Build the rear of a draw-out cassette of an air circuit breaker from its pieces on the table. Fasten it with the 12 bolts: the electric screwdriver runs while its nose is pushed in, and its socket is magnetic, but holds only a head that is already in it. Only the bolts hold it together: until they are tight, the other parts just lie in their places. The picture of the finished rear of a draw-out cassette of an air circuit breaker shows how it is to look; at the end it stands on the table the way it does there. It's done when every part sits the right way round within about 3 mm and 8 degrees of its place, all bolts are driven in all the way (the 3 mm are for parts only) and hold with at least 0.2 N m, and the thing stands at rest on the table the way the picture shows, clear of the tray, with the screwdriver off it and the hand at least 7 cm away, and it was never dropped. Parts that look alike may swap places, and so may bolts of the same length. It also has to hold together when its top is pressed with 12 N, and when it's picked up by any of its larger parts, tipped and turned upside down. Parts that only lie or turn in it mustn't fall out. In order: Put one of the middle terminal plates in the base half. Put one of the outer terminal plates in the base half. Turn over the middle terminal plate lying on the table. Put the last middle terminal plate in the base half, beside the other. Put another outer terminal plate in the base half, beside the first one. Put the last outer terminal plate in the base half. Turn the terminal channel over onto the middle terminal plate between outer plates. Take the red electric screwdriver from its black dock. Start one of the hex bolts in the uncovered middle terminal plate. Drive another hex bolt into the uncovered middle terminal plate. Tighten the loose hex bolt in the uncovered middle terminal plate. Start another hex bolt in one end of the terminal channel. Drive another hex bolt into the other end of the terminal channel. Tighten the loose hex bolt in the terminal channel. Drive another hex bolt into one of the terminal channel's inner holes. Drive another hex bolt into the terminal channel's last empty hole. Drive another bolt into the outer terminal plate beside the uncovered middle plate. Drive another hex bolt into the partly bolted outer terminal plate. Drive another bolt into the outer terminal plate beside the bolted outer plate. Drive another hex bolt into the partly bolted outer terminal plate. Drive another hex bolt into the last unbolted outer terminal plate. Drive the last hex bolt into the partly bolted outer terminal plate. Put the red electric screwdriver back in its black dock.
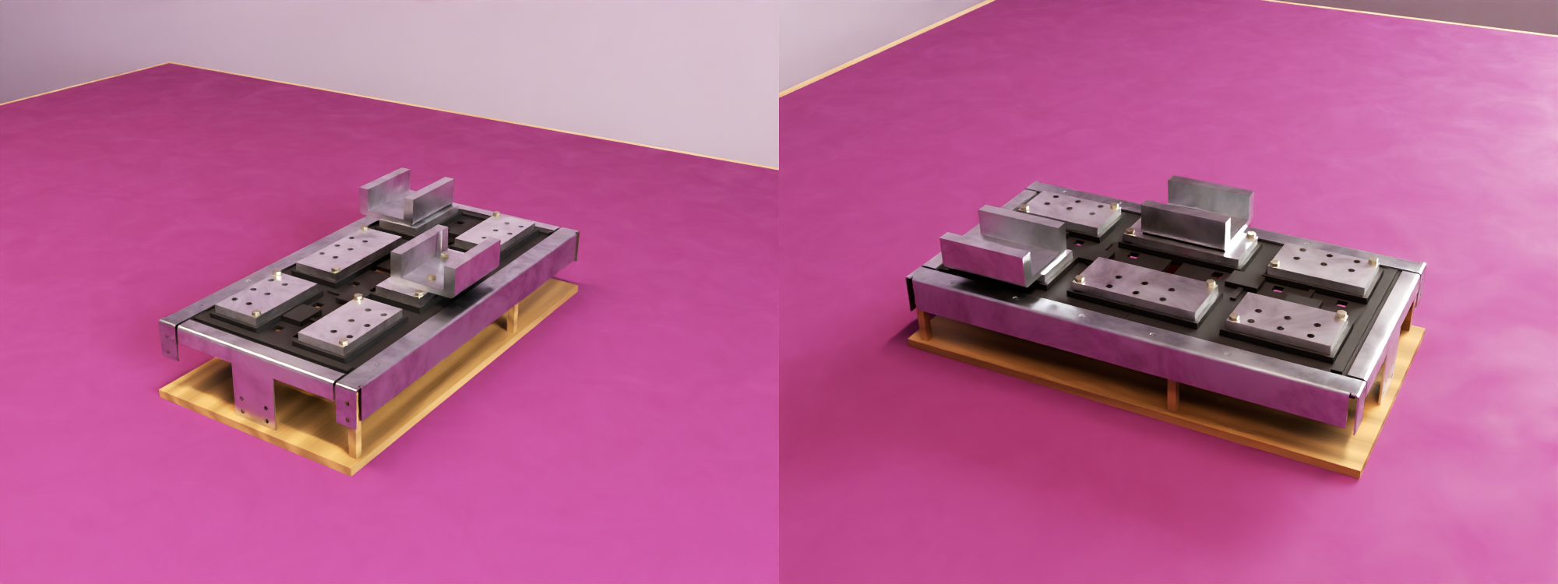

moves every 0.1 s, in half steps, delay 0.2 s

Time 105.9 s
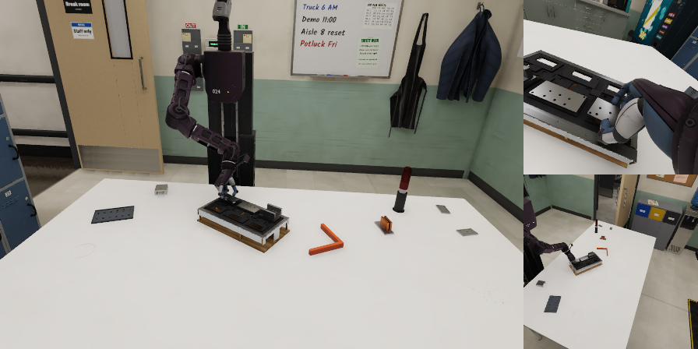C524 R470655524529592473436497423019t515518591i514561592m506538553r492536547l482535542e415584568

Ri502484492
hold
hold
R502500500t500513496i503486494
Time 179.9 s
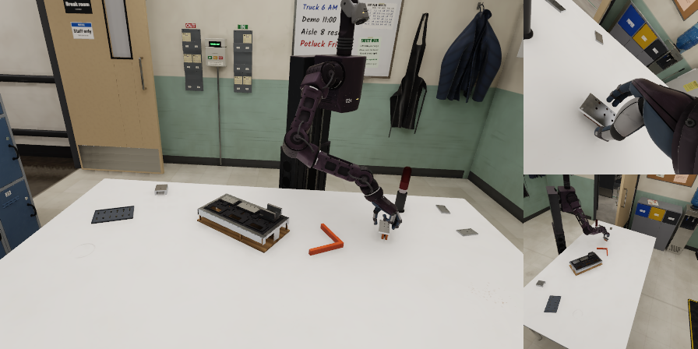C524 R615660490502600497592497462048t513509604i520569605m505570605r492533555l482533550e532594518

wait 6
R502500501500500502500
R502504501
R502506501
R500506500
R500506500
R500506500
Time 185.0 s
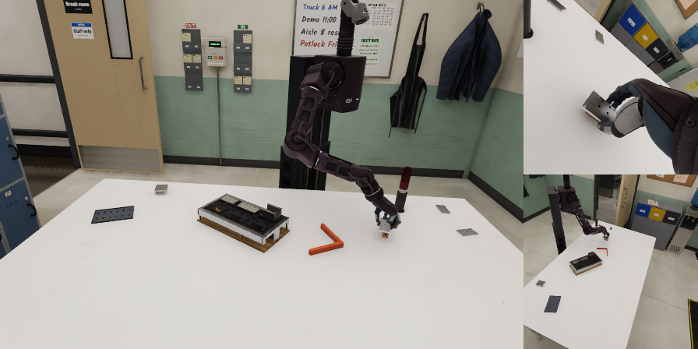C524 R615660490501600497592498462030t513520604i520562605m505562605r491536547l482535543e532594518

R502488501
hold
R500496502
hold
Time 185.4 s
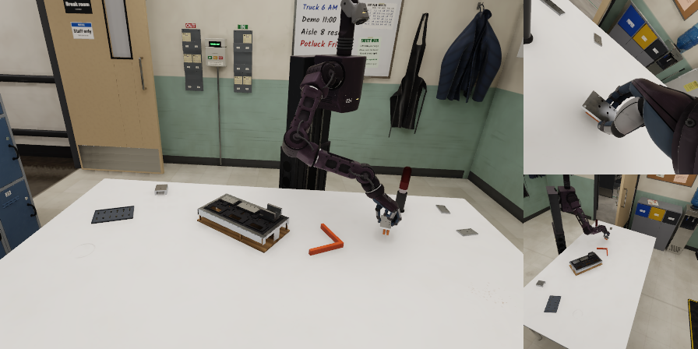C524 R615657490501600497593498462030t513520604i520562605m505562605r491536547l482535543e531593518

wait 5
Rt502531487
hold
Rt503531488
hold
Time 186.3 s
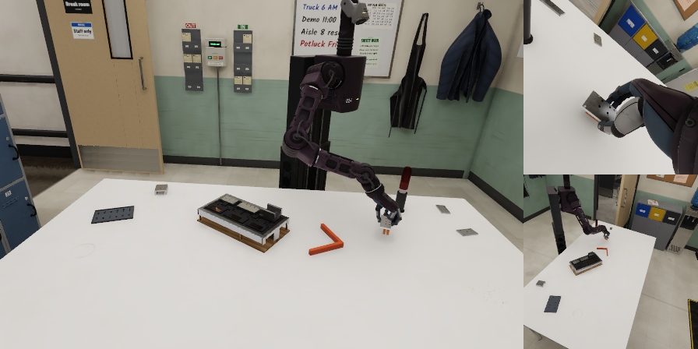C524 R615657490501600498593498462030t512520604i520562605m505562605r491536547l482535543e531593517

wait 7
R499496502
R493492504500502498500
R484486504501506496500
R474480504502510491500
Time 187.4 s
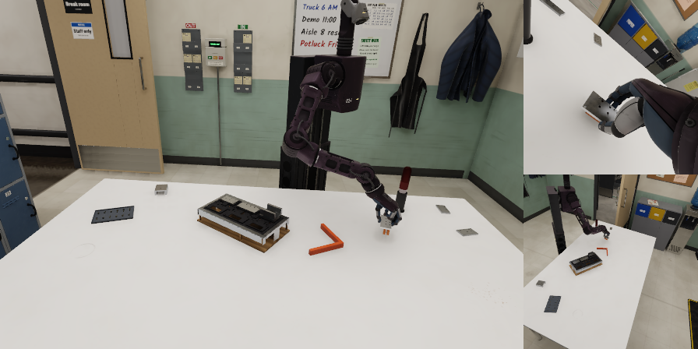C524 R615657490501600498593498462030t512520604i520562605m505563605r491536547l482535543e531593517

R464476504502514489500
R453470503501518487500
R441466504503522485500
R431462502502524481500t505531487
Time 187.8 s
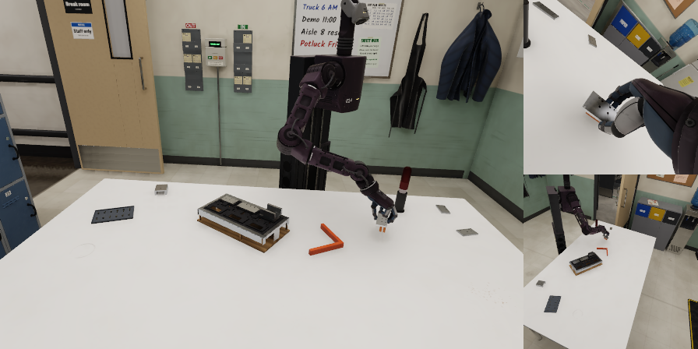C524 R610653490506600498590493456030t512520604i520562605m505563605r491536547l482535543e525591519

R424460502503528479500
R423458504503528479500
R421458504503530479500
R417458505505530478500
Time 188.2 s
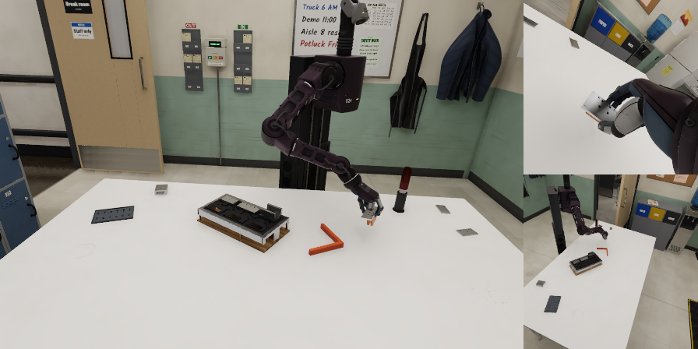C524 R597646490519598498579484441030t513520604i520562605m505562605r491536547l482535543e510584525

R415462504506532480500t503531488
R413470504508532484500
R411478505511534487500
R410486503512534489500
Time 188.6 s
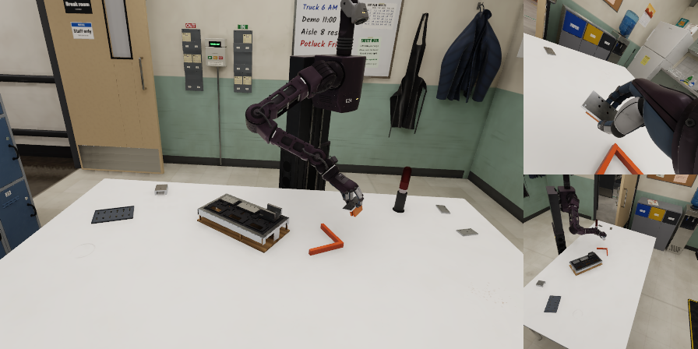C524 R580638491533594496562475426030t513520604i520562605m505563605r491536547l482535543e496576538

R408490503512534489500
R407492506514534490500
R411492507515532492500e480474562
R421490506511530495500e490498570
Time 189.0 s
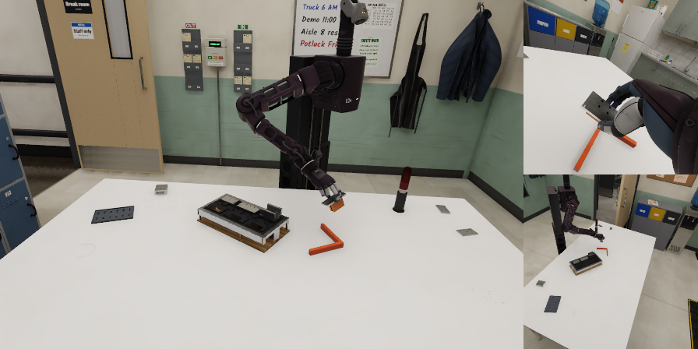C524 R561634491540591495541477412030t513520604i520562605m505563605r491536547l482535543e488570552

R431490504510526498500e499514574
R433490506511524502500e506518568
R425492505512528505500e509516564
R413492504514532509500e511518563
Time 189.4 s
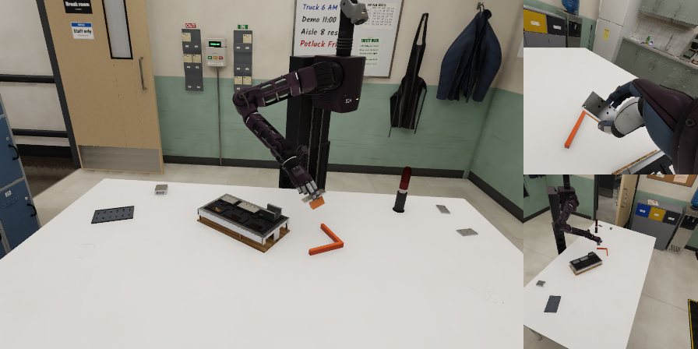C524 R544632492543590495521484404030t513520604i519562605m505563605r491536547l482535543e485568566

R411488505515532511500e518528557
R411484505515532511500e523536552
R413488504513534511500e526540541
R415496504513534513500e529544528
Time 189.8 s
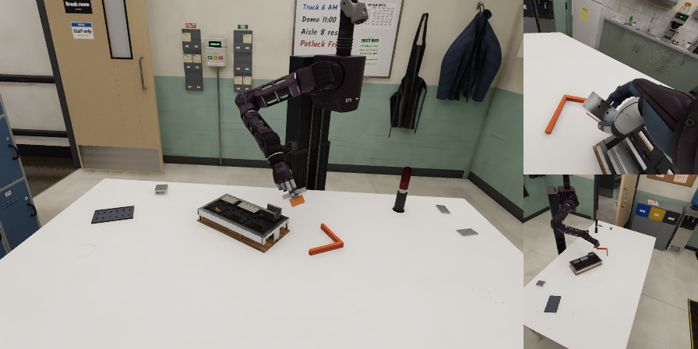C524 R527631493538593495501494400030t513520604i519562605m505563605r491536547l482535543e488572579

R422504502512532518500e533550517
R429512503509532520500e537556510
R429516504507532523500e540556505
R429518504507530523500
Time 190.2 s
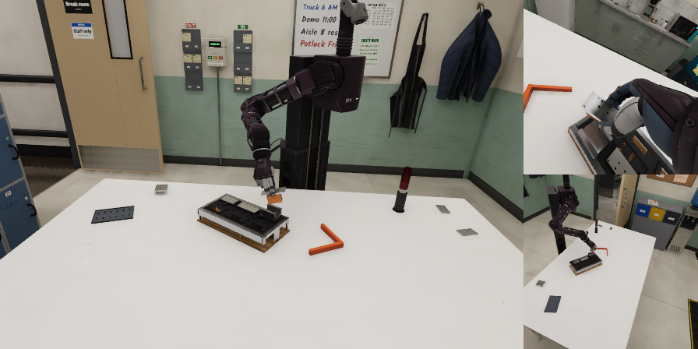C524 R509630494528596496479502402030t512520604i519562605m505563605r491536547l482535543e493581586

R430520500507530523500
R434522497507528523500
R440520498505526521500
R449516500505522519500
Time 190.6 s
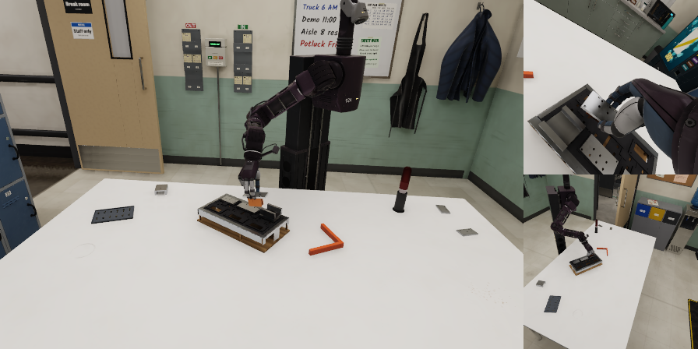C524 R493634495514599497458503409030t513520604i519562605m505563605r491536547l482535543e499588586

R457512502504520518500
R469512499503514514500i499483495
R482516500502510508500
R490520500501504506500
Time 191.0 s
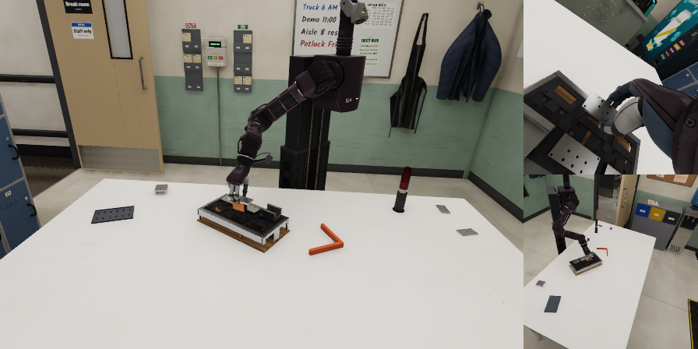C524 R481638495501600500444500417030t513520604i519562605m505563605r491536547l482535543e501591583

R499520502t503531488
R504514501i498484496
R504506501
hold
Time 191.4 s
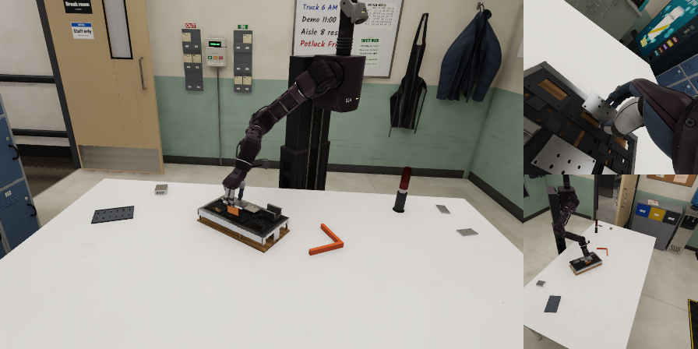C524 R478643495497600501441499420030t512520604i520562605m505562605r491536547l482535543e502593582

hold
hold
hold
hold
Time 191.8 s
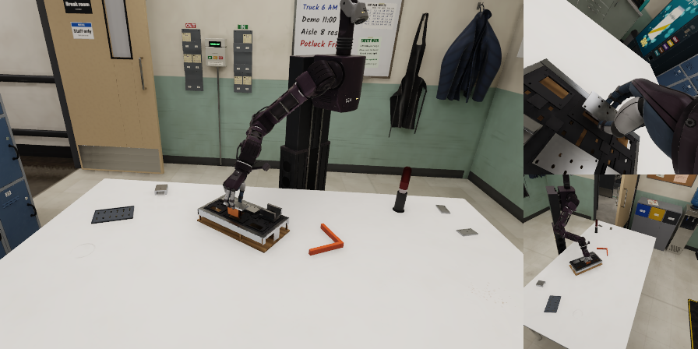C524 R478644496497600501441499420030t512520604i520562605m505562605r491536547l482535543e502594582

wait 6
R502496500500502500500
R502496500500502498500
R500498500501500496500
R500498502503500495500
R500498500503502493500
R500498498502502491500
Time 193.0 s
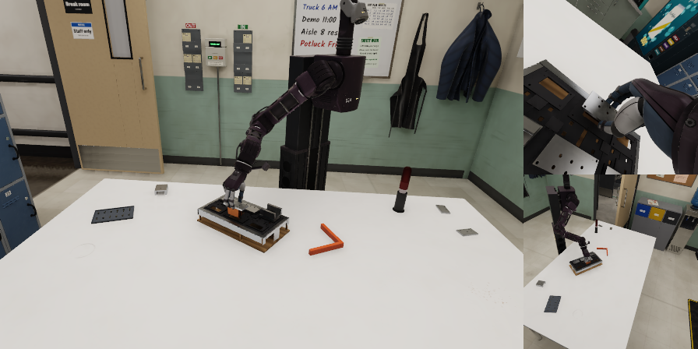C524 R478644495498600501440500420030t512520604i520562605m505563605r491536547l482535543e502594582

R500500498504502491500
R500500498504502491500
R500498498502500491500
R500498498502500491500
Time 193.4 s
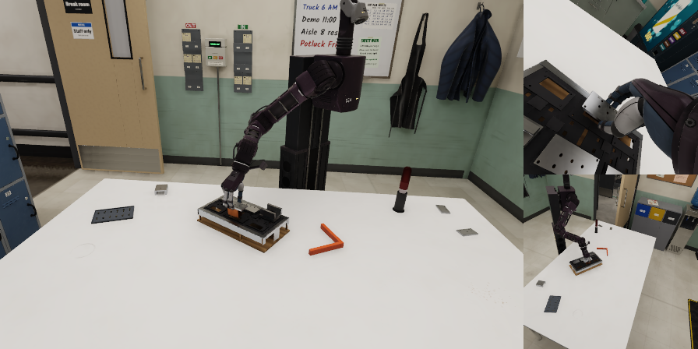C524 R477644495504600503439505421030t512520604i520562605m505563605r491536547l482535543e501592580

R500498500t504531488
R500498500501502498500
hold
R502496500500500498500
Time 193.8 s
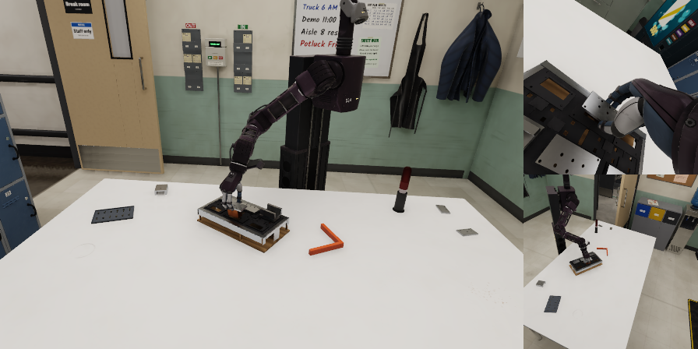C524 R477645495510599505439510421030t512520604i520562605m505563605r491536547l482535543e500591579

hold
R502496500500500500500
hold
hold
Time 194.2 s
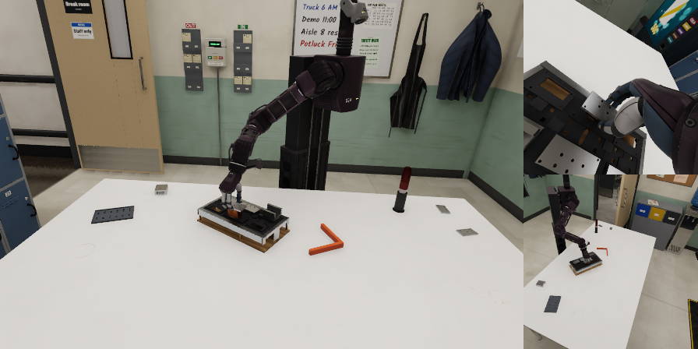C524 R477645495511599505439511421030t512520604i520562605m505563605r491536547l482535543e499591578

R504498501
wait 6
R504498499
R506500499
R506500499
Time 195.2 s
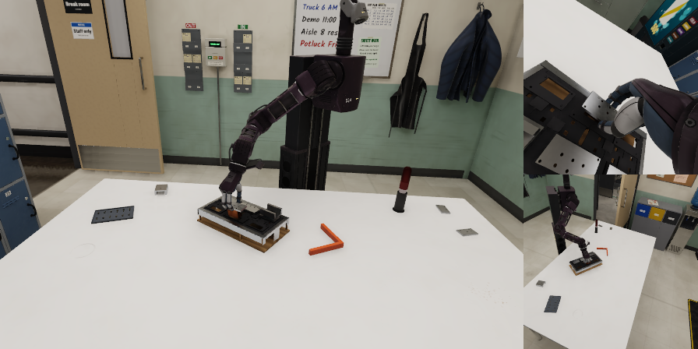C524 R477645495511599505439511421030t512520604i520562605m505563605r491536547l482535543e500591578

R504500501
R500500500
R498500500
R498498499
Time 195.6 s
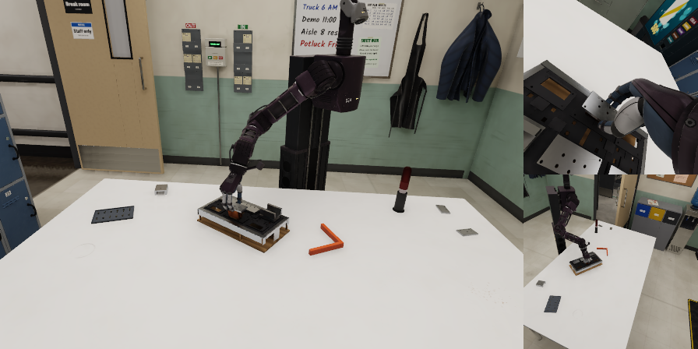C524 R477646495511599505439511421030t512520604i520562605m505563605r491536547l482535543e500592578

R498498500
R500498502497500503500m499485496
R505498505493500506500t505531487
R507498504492500508500m499485495
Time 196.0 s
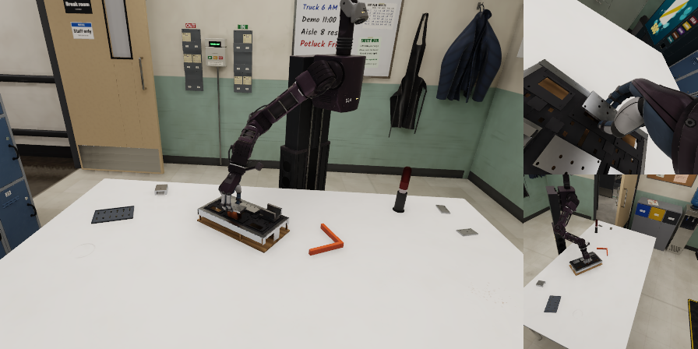C524 R476646495511599505439511421030t512520604i520562605m505562605r491536547l482535543e500592578

R507500504492500510500
R508502506492500510500
R509502504495500512500t503531488
R511502502498500511500
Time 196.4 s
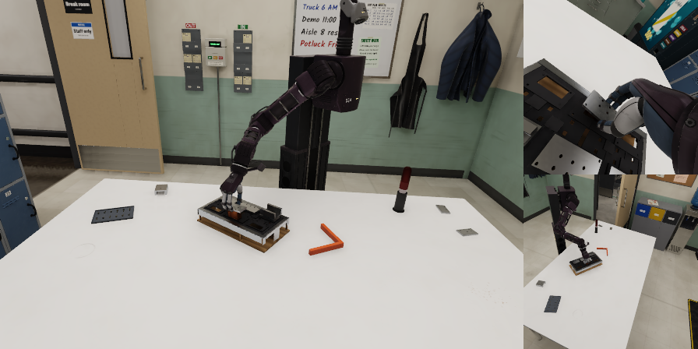C524 R477647496505600500439503421030t514520604i520562605m504562606r491536547l482535543e502594581

R510500498501500512500
R508500498t503531488
hold
hold
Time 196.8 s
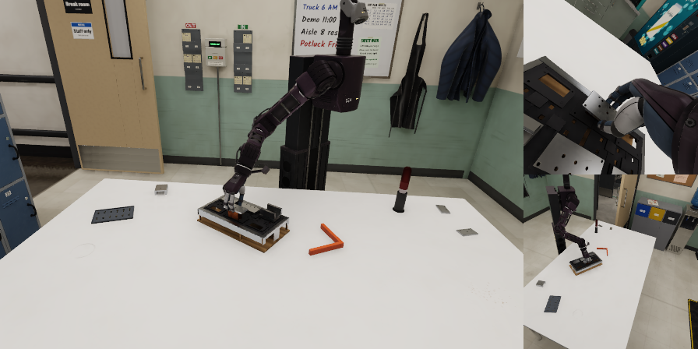C524 R478648496497600498439497421030t513520604i520562605m504562606r491536547l482535543e505596583

Rt502531488
hold
hold
hold
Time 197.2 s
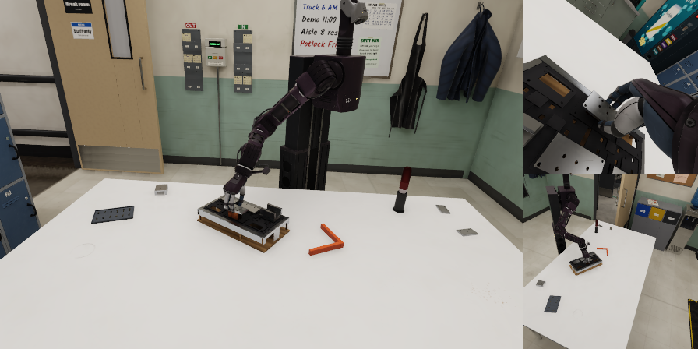C524 R478648496497600498439497421030t513520604i520562605m504562606r491536547l482535543e505597583

hold
hold
Rm501485495
hold
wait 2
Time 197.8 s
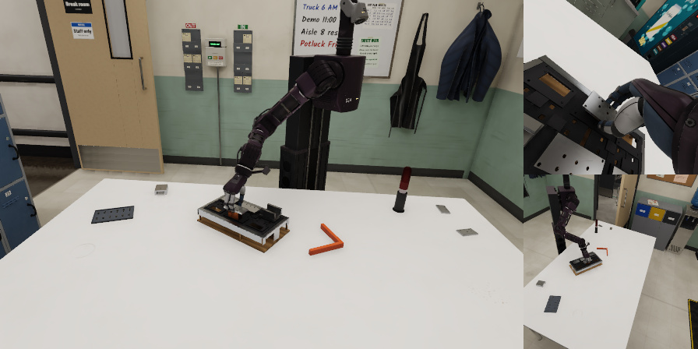C524 R478648496497600498439497421030t512520604i520562605m505562606r491536547l482535543e505597583

hold
R502502500500500502500
R502506500500498502500
R502508501501498504500
R504506501
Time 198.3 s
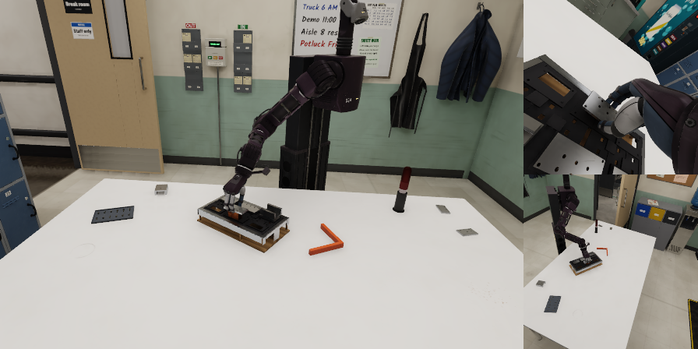C524 R478648496497600499439497421030t512520604i520562605m505562606r491536547l482535543e505597582

R504506501500498502500m499485494
R504508499500498502500
R504508499
R504508499501500504500
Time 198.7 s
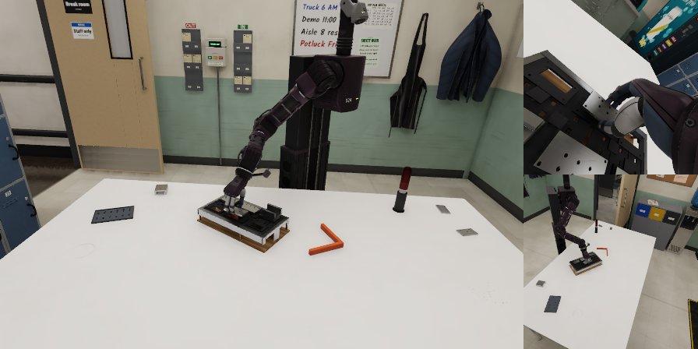C524 R478650496495600499440496420030t512520604i520562605m505562606r491536547l482535543e506597582

R504506499501498504500
R502508500
R502508500500498502500
R502506501
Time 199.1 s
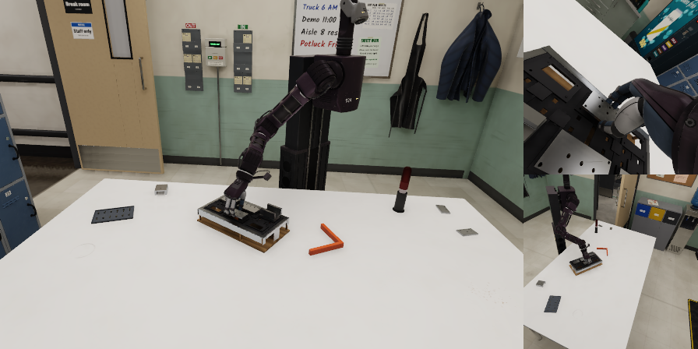C524 R478653496493600500441496419030t512520604i520562605m505562605r491536547l482535543e507598582

R502504501
R502502501
R502502501
R502504501
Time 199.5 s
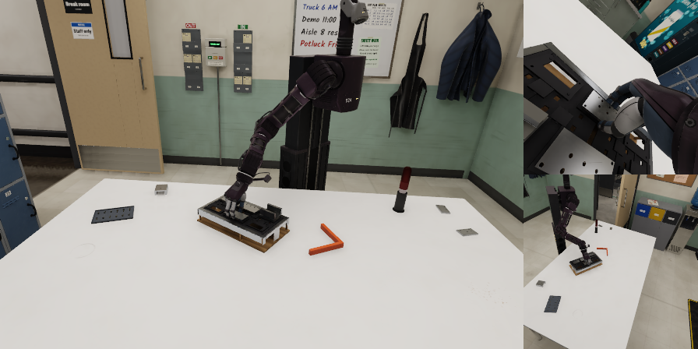C524 R478655496493600500441496419030t513520604i520562605m505562605r491536547l482535543e507599581

Rm500485495
R502498500
R502498501
hold
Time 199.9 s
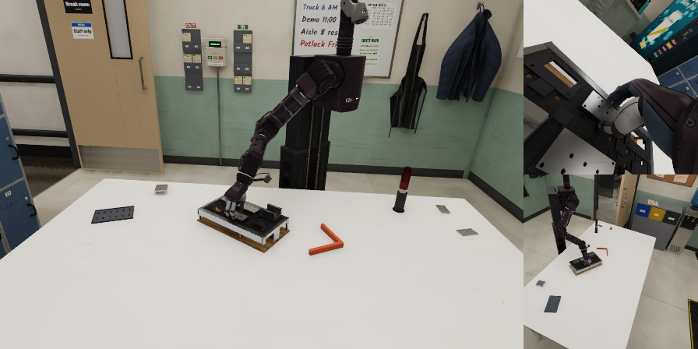C524 R478655496492600499441495419030t513520604i520562605m505562605r491536547l482535543e508599581

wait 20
Rt501525491i499487497m500489497
Rt500518495i500491498m500492498
Rt500510498i500495499m500495499
Rt500501500i499499500m500499500
Rt500498500i499502500m500502500
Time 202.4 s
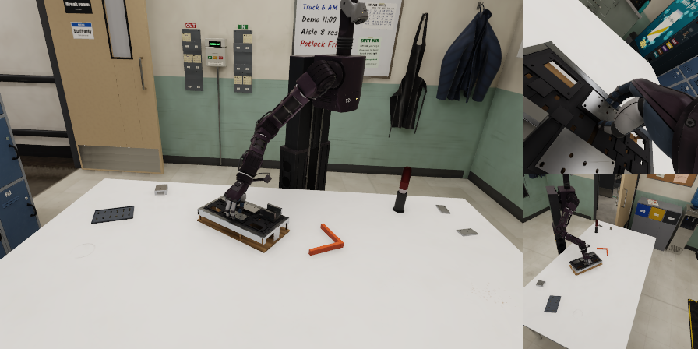C524 R478655496493600500441495419030t513520604i521563605m505563605r491536547l482535543e508599581

hold
Rt500498500i500502500m500503500
hold
Rt500491500i500506500m500507500r500499503l500500502
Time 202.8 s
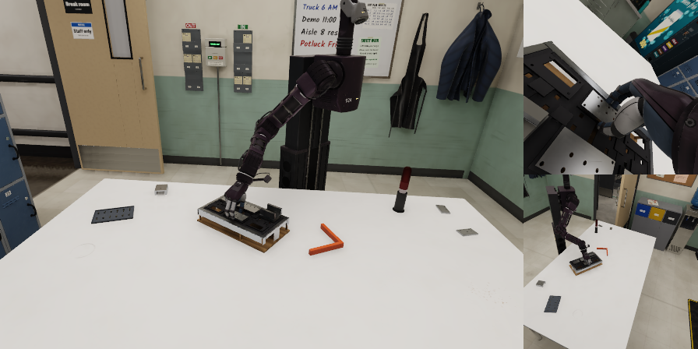C524 R478655496493600500441495419036t513517604i520565605m505565605r491536547l482535543e508599581

Rt500493500i500505500m500503500l500499503
Ri500501500m500501500r501498506l500498505
Ri500499500r501499505l500498505
Rr500499505
Rl500500502
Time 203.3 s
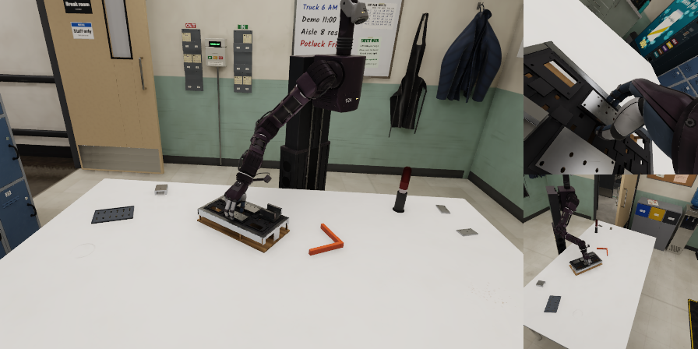C524 R478655496493600500441495419047t513510605i520570605m505570605r491534550l482534546e508599581

hold
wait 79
R502498500
R502490500
R502480500
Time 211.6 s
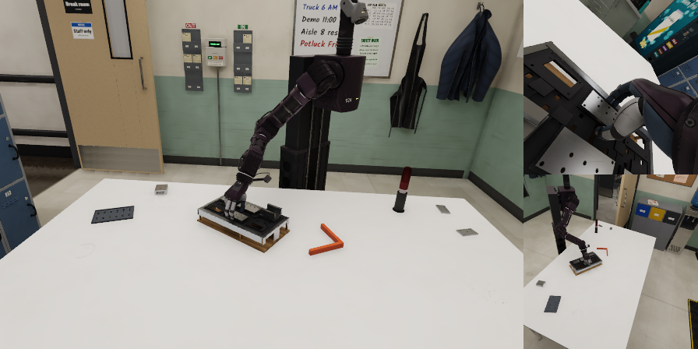C524 R478655496493600500441495419047t513510605i520569606m505569605r491534555l482533550e508599581

R502472501
R504468501
R504468501
R502474500
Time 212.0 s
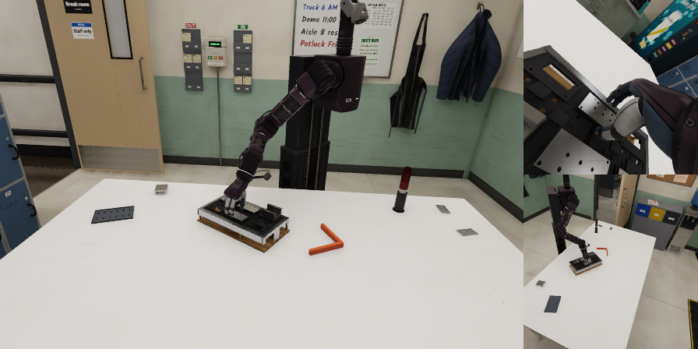C524 R478651496493600500441495419047t513510605i520569606m505569605r491534555l482533550e507598582

R502484500
hold
hold
hold
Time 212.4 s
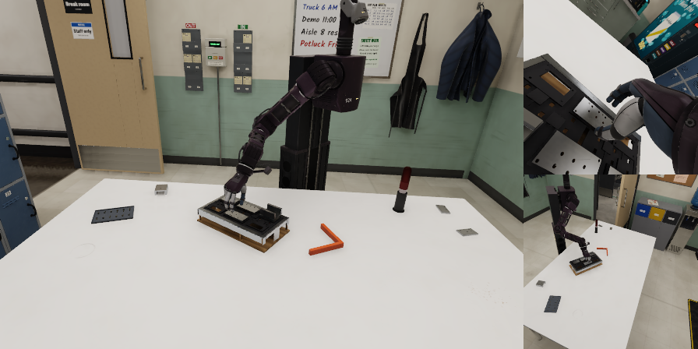C524 R478646496493600500441495419047t513510605i520569606m505569605r491534555l482533550e505596583

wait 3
Rt500499500i500502500m500497499
Rt500494501i498508501m499486493
Rt500486500i495514500m499473479
Rt500483499i495516499m500473466
Rt500487498i495511498m502484467
